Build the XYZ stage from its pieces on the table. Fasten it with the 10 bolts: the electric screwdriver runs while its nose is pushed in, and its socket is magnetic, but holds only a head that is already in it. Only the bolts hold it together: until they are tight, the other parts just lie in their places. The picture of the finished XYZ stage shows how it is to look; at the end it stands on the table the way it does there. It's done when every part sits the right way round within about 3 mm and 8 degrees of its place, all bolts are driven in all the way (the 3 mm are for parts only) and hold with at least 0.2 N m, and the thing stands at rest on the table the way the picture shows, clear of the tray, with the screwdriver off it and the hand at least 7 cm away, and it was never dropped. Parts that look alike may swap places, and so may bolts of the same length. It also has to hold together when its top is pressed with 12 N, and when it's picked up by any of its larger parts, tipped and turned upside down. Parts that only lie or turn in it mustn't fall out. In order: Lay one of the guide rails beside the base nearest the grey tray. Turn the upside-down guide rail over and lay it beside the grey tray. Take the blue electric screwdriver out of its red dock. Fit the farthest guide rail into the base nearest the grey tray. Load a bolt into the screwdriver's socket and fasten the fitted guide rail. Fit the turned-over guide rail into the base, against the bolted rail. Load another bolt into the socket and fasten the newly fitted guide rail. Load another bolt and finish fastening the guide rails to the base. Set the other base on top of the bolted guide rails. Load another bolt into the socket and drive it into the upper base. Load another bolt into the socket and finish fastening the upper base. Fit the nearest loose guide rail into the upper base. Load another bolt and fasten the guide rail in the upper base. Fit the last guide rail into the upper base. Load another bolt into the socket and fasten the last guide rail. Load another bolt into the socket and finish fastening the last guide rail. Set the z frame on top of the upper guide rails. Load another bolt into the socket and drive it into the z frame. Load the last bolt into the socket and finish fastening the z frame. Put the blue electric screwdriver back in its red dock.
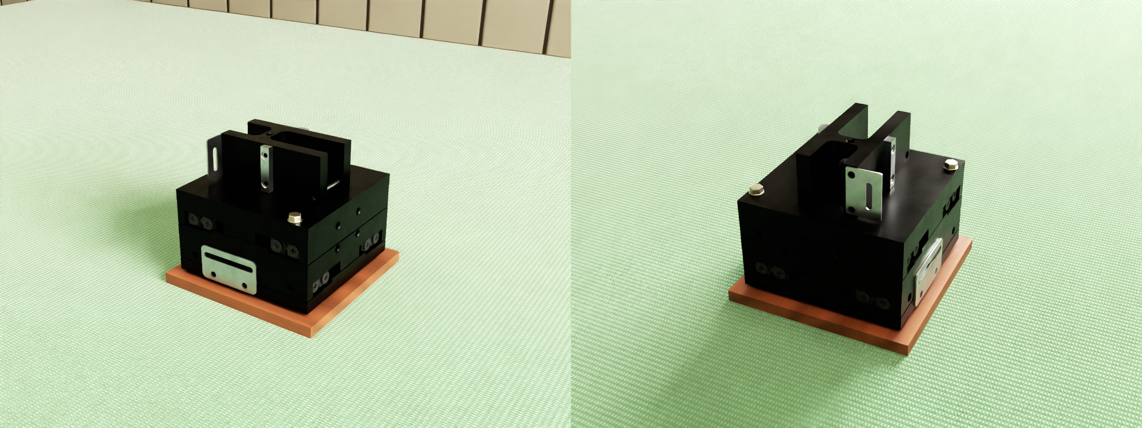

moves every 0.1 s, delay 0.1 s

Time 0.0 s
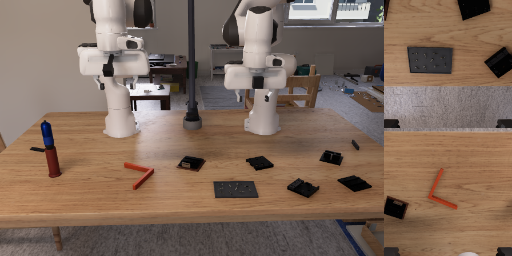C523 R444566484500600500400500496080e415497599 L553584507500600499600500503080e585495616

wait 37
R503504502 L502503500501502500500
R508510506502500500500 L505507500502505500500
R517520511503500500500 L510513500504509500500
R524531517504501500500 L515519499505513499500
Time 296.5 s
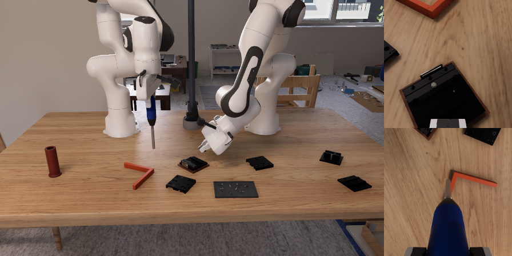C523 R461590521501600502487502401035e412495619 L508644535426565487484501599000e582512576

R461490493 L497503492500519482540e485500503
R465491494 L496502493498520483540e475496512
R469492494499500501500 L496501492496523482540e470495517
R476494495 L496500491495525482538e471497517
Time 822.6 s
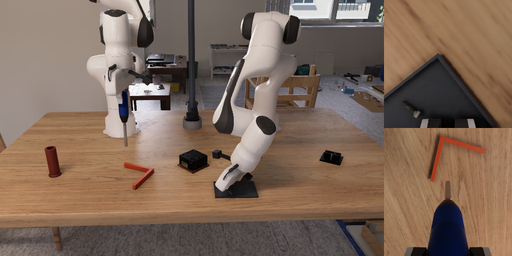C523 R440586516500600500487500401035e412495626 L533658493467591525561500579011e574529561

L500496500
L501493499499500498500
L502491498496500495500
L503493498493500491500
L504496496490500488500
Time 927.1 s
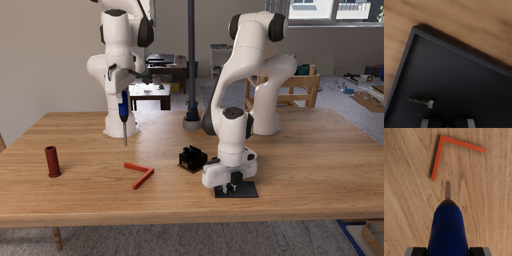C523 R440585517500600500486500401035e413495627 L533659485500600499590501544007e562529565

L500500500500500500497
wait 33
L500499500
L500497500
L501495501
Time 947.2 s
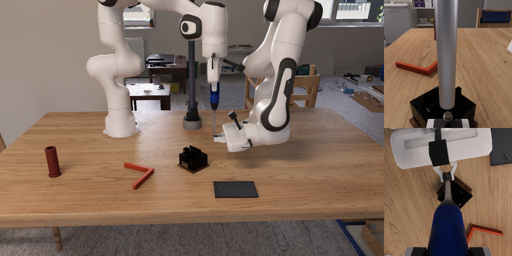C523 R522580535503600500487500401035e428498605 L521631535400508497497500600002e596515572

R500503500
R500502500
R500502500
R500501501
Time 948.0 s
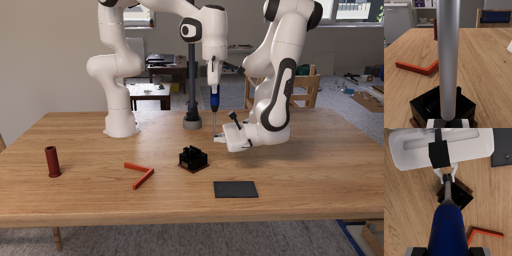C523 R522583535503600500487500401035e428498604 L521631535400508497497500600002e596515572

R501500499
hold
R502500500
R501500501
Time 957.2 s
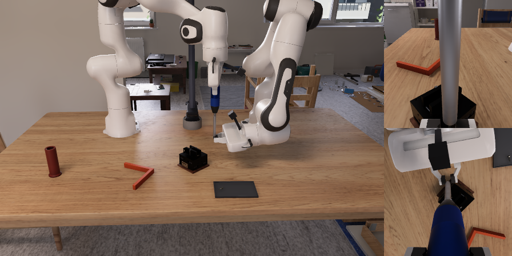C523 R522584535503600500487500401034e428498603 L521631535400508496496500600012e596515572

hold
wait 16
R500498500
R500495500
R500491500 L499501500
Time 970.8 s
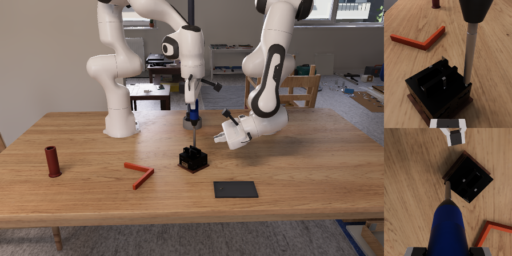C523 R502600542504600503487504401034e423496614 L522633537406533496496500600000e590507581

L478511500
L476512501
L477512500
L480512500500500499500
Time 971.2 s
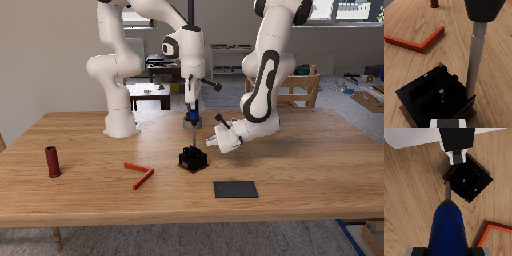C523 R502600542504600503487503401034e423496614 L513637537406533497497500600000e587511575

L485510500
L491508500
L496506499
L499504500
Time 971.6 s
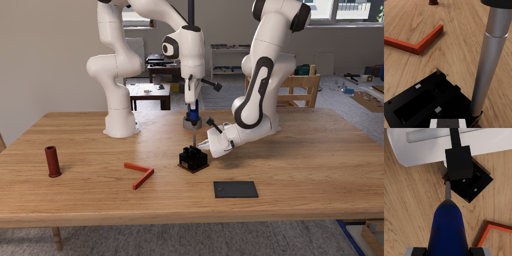C523 R502600542504600503487503401034e423496614 L506642537406533497497500600000e585516570

L500502500
L500502500
hold
L500501500
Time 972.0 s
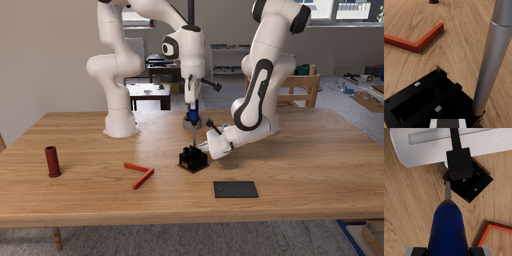C523 R502600542504600503487504401034e423496614 L506643537406533497497500600000e585517569

hold
L500501500
hold
L500501500
hold
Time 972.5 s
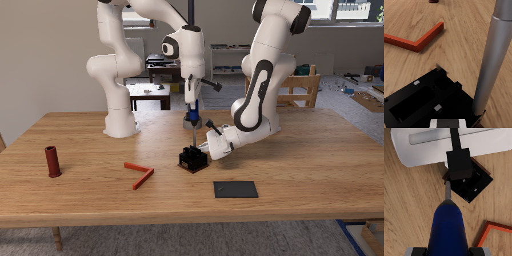C523 R502600542504600503487504401034e423496614 L506644537406533497497500600000e585517569

L500501500
L500501500
L500502500
hold
L500503500
hold
L501503501
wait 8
R500502500
R500504500
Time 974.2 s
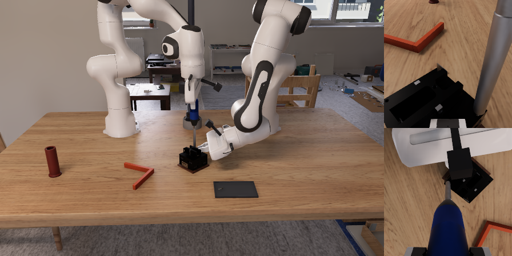C523 R502600542504600503487504401034e423496614 L506644537406533497497501600000e585518568

R500504500
R500503500
R500504500
R500505500
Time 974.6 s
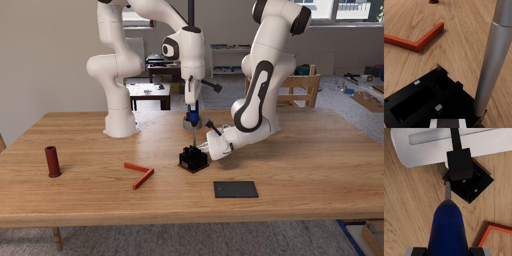C523 R503601542503600503487504401034e423496613 L506644537406533497497501600000e585518568

hold
hold
hold
hold
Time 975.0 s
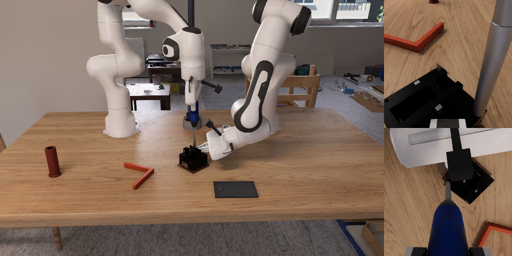C523 R503601542503600503487504401034e423496613 L506644537406533497497501600000e585518568

hold
hold
hold
R499504500
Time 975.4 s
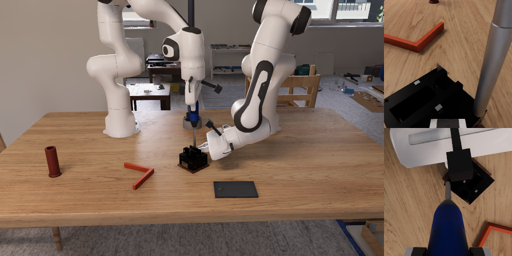C523 R503601542503600503487504401034e423496613 L506644537406533497497501600000e585518568

R499505500
hold
hold
R500504501
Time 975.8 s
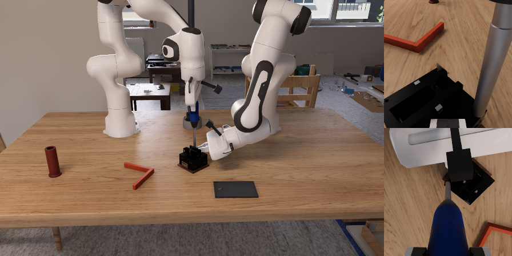C523 R503602542503600504487504401034e424496612 L506644537406533497497501600000e585518568

R500505501
hold
hold
R499504500
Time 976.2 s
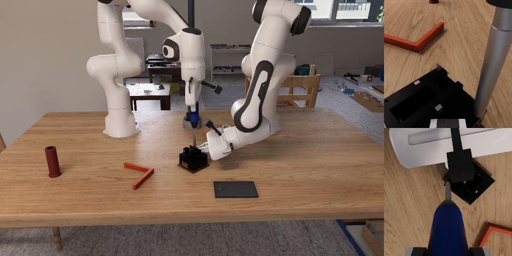C523 R503602542503600503487504401034e424496612 L506644537406533497497501600000e585518568

R499505500
hold
hold
hold
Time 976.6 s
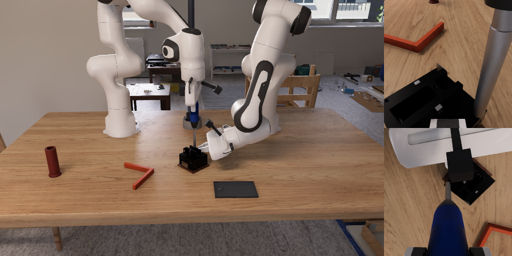C523 R503602542503600504487504401034e424496612 L506644537406533497497501600000e585518568

hold
R500505501
hold
hold
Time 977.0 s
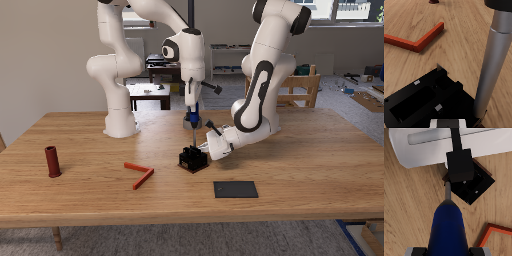C523 R503602542503600504487504401034e424496612 L506644537406533497497501600000e585518568

R499505500
hold
hold
hold
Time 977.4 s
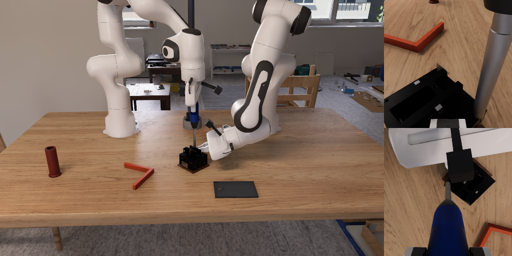C523 R503602542503600504487504401034e424496612 L506644537406533497497501600000e585518568

R499505501
hold
R500505500
R500505500
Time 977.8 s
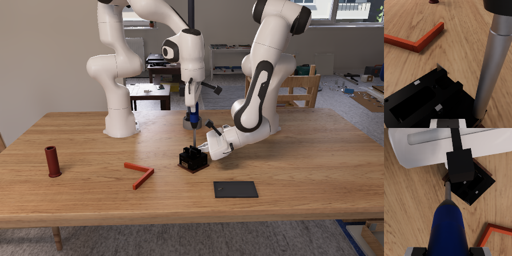C523 R503602542504600504487504401034e424496612 L506644537406533497497501600000e585518568

hold
hold
hold
hold
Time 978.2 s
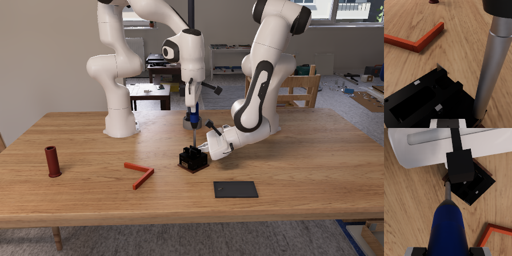C523 R503603542503600504487504401034e424496612 L506644537406533497497501600000e585518568

R499505501
hold
hold
hold
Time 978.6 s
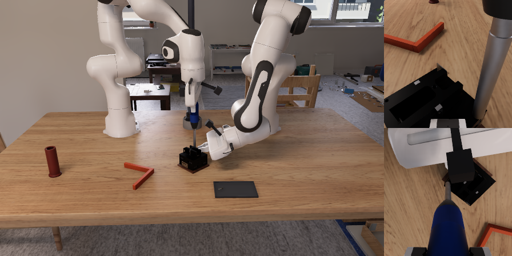C523 R503603542504600504487504401034e424496612 L506644537406533497497501600000e585518568

R500505500
hold
hold
hold
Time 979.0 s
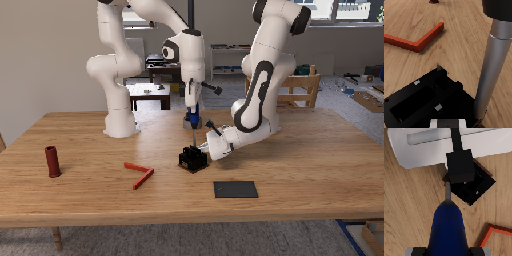C523 R503603542503600504487504401034e424496611 L506644537406533497497501600000e585518568

hold
hold
hold
hold
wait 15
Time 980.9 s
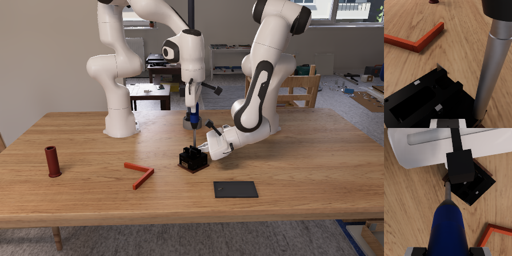C523 R503603542503600504487504401034e424496611 L506644537406533497497501600000e585518568

hold
hold
hold
hold
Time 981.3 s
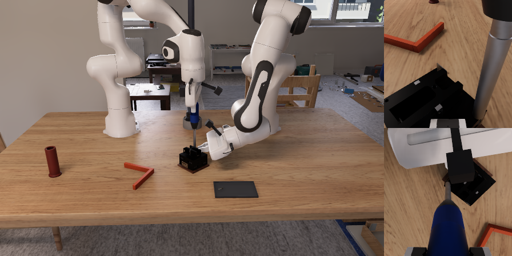C523 R503603542503600504487504401034e424496611 L506644537406533497497501600000e585518568

hold
hold
R499505501
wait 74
R499504500
R499502500
R499497500
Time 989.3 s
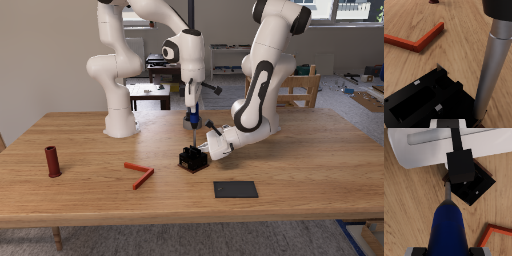C523 R503603542504600504487504401034e424496612 L506644537406533497497501600000e585518568

R499492500
R500489500
R500484500
R500483500
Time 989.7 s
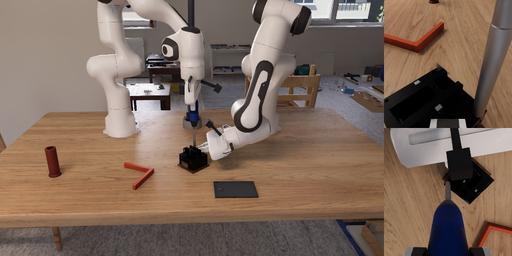C523 R502600542504600503486504401034e423496614 L506644537406533497497501600000e585518568

R500482500
R500484500 L501502501
R500486500 L503499501
R500490500 L507494500
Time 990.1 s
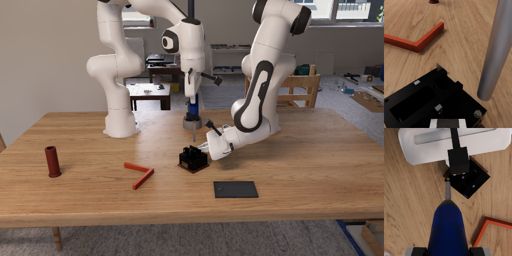C523 R502593542504600503487503401034e422495617 L506644537406533497497501600000e585518568

L511486499
L513482496500500499514
L513483489500499495511
L512487480501497490500
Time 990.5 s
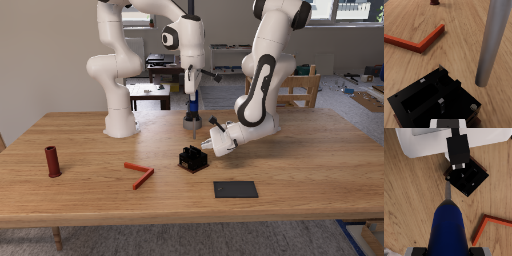C523 R502591542504600503486504401034e421495618 L510639536406534496496500600000e586513574

L512491471501496486500
L512495465501495483500
L512499461502494482500
L512502461502494481500
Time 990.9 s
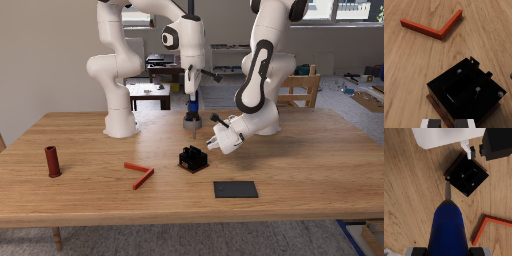C523 R502591542504600503487504401034e421495618 L516635525414551492491500600011e584508580

L512506461502494481500
L511508461502494481500
L512513461503494481500
L511516461503494481500
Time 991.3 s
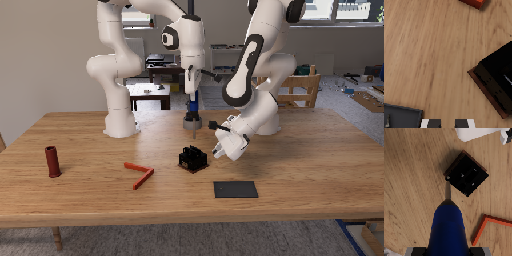C523 R502591542503600503487503401034e421495618 L521637508432572488482499598011e581510578

L510521461503493482500
L508524466502494484500
L507527476501496488500
L504525486500498492500
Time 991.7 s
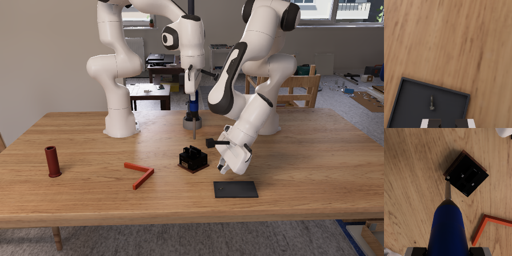C523 R502591542504600503487503401034e421495618 L526645492453588488474499596011e574518570

L502519495
L499511499
hold
L499502501
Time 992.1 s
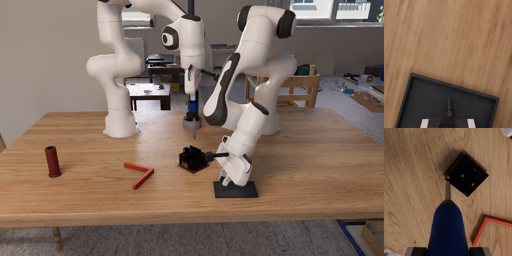C523 R502591542504600503487503401034e421495618 L527652488460591488472500596011e571524566

hold
hold
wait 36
L500501500
L499503500
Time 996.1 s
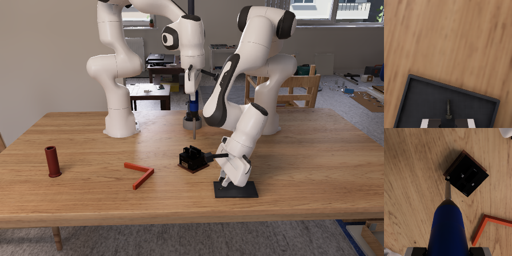C523 R502591542504600503487503401034e421495618 L527653488460591488472501596011e570524566

L499504500
L498505500
L498505499
L498505499
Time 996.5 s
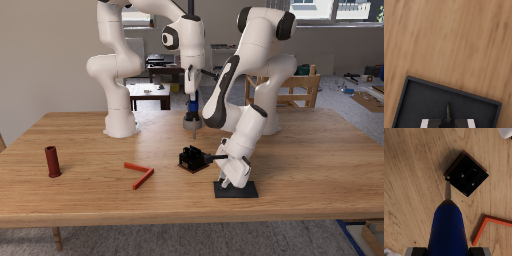C523 R502591542504600503487503401034e421495618 L526654488460591488472501596011e570525565

L498504499
L498504500500501500500
L498503500
L499502500
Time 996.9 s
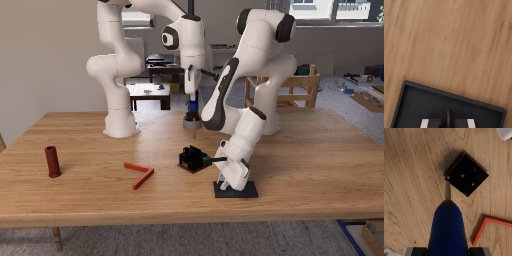C523 R502591542504600503487503401034e421495618 L525657488460591488472501596011e570527564

L500502501
L500502501
L500502500
hold
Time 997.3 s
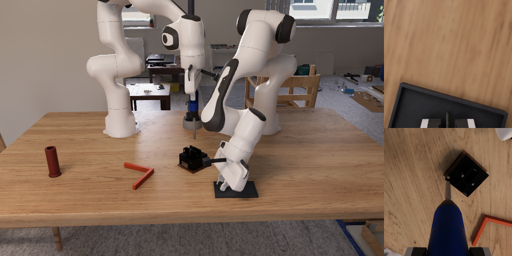C523 R502591542504600503487503401034e421495618 L525657488460591488473501596011e570527563

L501501500
hold
hold
hold
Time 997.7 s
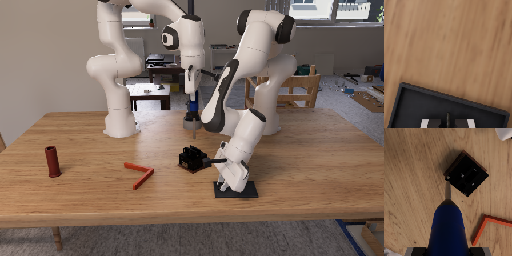C523 R502591542504600503487503401034e421495618 L525658488460591488473501596011e570528563

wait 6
L500500500500500500497
hold
L500500500500500500508
L500500500500500500497
hold
L500500500500500500497
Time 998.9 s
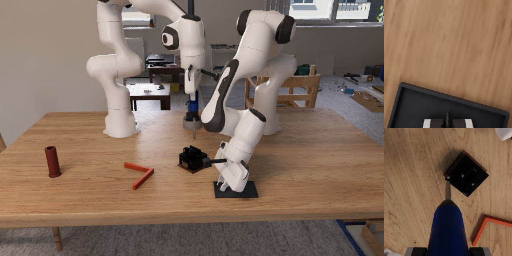C523 R502591542504600503487503401034e421495618 L525658488460591488473501596009e570528563

hold
hold
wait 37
L500499500
L500497501
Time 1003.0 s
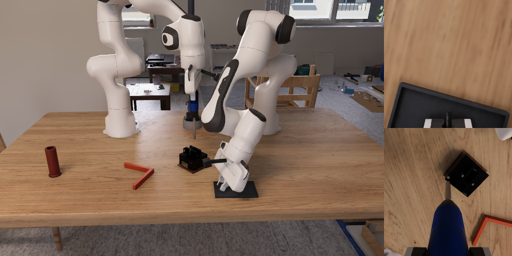C523 R502591542504600503487503401034e421495618 L525658488460591488473501596006e570528563

L502495501
L505495501
L507497501
L505501500
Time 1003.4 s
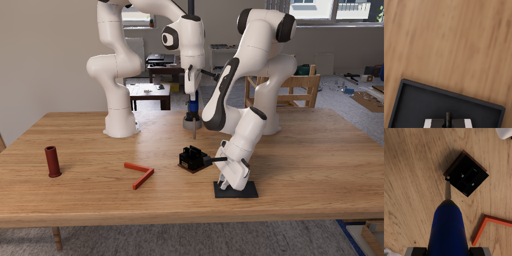C523 R502591542504600503487504401034e421495618 L526656488460591488473501596006e570526564

L502504500
L501505500
L500502500
L500501500
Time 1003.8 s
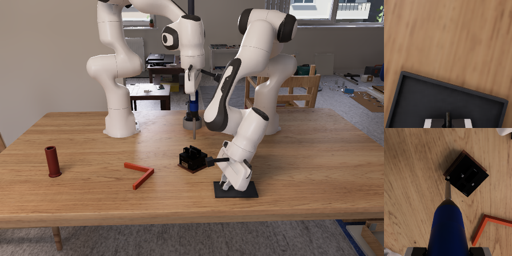C523 R502591542504600503487503401034e421495618 L528657489460591488473501596006e571527563

hold
hold
L500500500500500500505
hold
hold
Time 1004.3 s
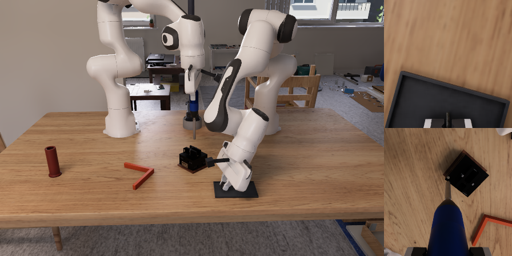C523 R502591542504600503487503401034e421495618 L528658489460591488473501596011e571527563

hold
L500499500
L500496500
L500494500500504498500
L500493500501510495500
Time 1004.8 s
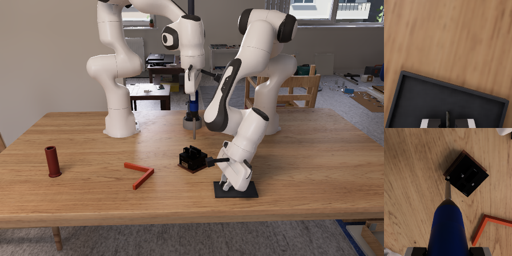C523 R502591542504600503487504401034e421495618 L528657489460591488473501596011e571526563

L500494500501517491500
L501496500501525488500
L500498501500530487500
L501500501498532488500
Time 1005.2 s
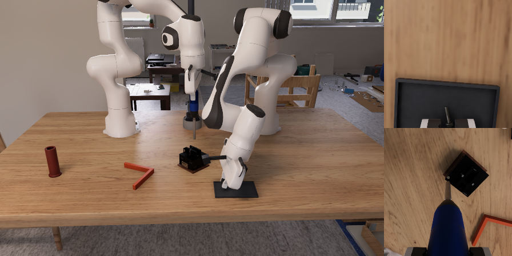C523 R502591542504600503487503401034e421495618 L527655489469595498498501600011e567525566

L500500501497532489500
L501500500497532490500
L500499500496533493500
L500500500496534495500
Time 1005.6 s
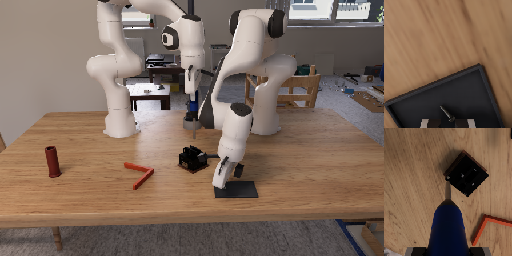C523 R502591542504600503487503401034e421495618 L528654489487599506545501589011e562526567

L499499499496534496500
L499499499497533497500
L500500499498533498500
L500500499498533499500
